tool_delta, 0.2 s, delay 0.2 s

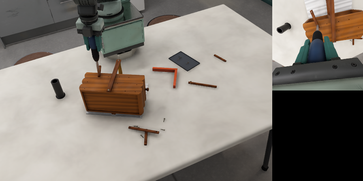R -218 603 872, -6 100 2, 98 6 -18, 34. Camera 920, -5 70 71, 100 8 0

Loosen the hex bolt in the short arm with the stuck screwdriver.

R502500509503497500466
